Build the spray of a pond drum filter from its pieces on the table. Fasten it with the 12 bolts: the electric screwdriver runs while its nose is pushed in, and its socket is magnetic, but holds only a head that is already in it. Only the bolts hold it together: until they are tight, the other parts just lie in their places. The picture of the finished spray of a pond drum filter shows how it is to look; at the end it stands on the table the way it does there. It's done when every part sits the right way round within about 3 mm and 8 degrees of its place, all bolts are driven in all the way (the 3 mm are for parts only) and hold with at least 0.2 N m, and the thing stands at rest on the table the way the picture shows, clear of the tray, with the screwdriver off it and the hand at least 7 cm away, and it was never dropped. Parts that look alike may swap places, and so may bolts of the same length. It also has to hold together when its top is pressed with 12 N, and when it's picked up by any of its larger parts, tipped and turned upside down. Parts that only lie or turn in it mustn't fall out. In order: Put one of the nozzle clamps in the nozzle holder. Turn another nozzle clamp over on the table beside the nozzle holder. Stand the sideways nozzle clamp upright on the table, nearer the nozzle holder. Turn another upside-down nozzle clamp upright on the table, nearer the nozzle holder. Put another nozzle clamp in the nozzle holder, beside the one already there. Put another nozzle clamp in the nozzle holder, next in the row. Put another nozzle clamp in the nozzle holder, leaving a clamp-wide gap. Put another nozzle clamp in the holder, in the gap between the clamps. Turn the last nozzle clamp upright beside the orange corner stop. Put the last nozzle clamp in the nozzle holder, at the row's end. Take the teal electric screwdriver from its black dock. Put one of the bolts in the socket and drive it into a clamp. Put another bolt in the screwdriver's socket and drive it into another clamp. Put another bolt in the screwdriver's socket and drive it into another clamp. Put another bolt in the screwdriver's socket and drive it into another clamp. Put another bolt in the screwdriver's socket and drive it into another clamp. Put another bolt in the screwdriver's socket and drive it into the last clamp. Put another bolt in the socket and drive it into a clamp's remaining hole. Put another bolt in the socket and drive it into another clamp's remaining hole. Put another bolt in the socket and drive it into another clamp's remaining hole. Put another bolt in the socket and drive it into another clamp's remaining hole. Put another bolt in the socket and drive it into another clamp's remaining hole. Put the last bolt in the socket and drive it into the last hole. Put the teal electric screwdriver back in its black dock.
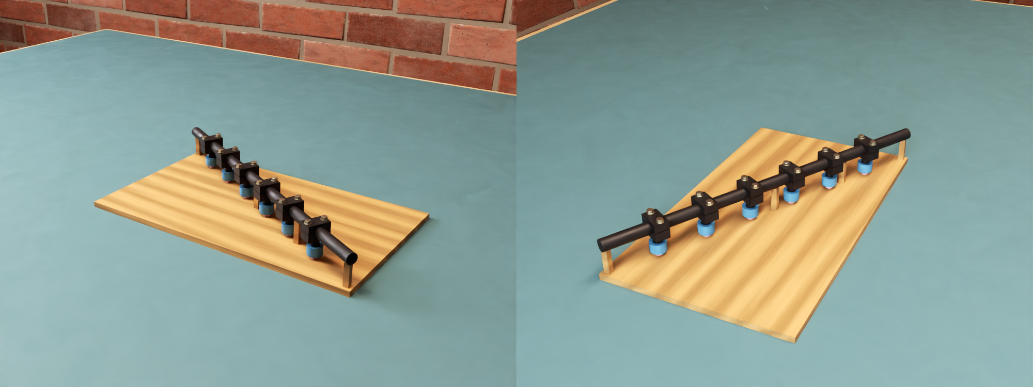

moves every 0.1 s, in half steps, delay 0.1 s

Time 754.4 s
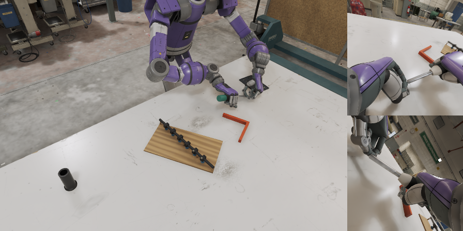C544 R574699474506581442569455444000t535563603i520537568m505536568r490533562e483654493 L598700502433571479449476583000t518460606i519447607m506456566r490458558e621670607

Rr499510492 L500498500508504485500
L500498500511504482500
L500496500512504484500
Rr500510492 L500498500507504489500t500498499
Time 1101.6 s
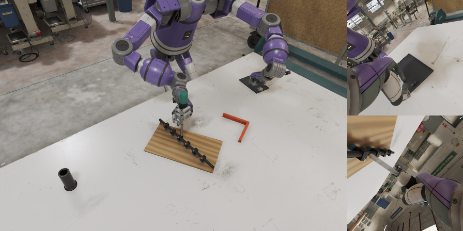C544 R501660415442503419581503442000t535564603i520538568m506537567r491534561e445632497 L617699519500600503530502405002t518466606i518441608m507456574r490460566e626627560

R499504498m500508493
R498504499
R498506499
R498508499
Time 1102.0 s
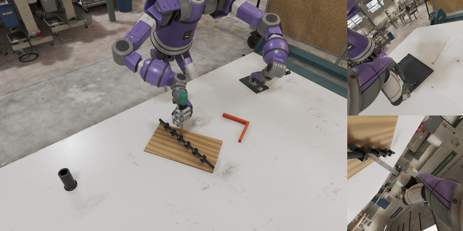C544 R501660415442503419581503442000t535564603i520538568m506537567r491535561e445632497 L617699519500600503530502405002t518466606i518441608m507456574r490460566e626627560

R499510498m499508493
R499512498
hold
R500510500
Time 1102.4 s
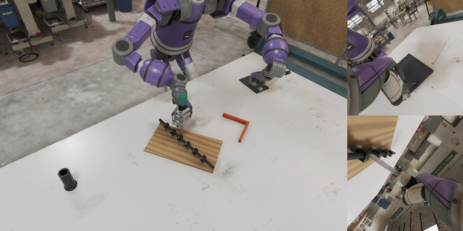C544 R501661415442504419581502442000t535564603i520537568m505537567r490535561e445632497 L617699519500600502530502405002t518466606i518441608m507456574r490460566e626627560

hold
hold
hold
hold
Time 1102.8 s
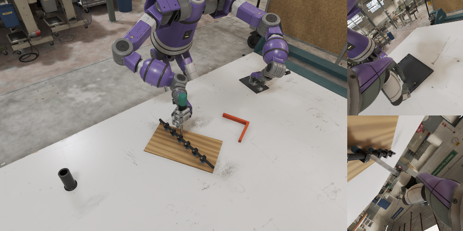C544 R501662415442505419581502442000t535564603i520537568m505537567r490535561e445632497 L617699519500600502530502405002t518466606i518441608m507456574r490460566e626627560

Rm501508493
R500508500
hold
hold
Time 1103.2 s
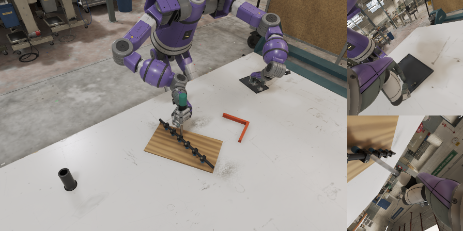C544 R501662415442505419581502442000t535564603i520538568m506537567r490535561e445632497 L617699519500600502530502405002t518466606i518441608m507456574r490460566e626627560

hold
R500510500
hold
Rm500508493
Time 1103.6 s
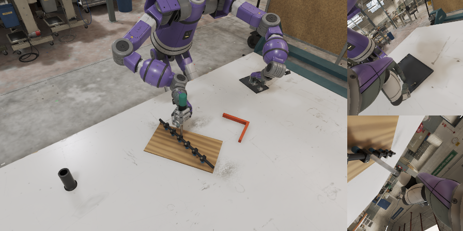C544 R501662415442505419581502442000t535564603i520538568m506537567r490535561e445632497 L617699519500600502530502405002t518466606i518441608m507456574r490460566e626627560

hold
hold
Rr499509492
hold
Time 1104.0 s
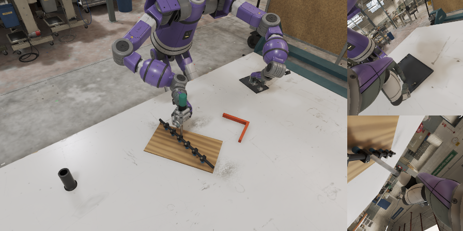C544 R501662415442505419581502442000t535564603i520538568m506537567r490535561e445633497 L617699519500600502530502405002t518466606i518441608m507456574r490460566e626627560

hold
hold
hold
R500508500m499508493
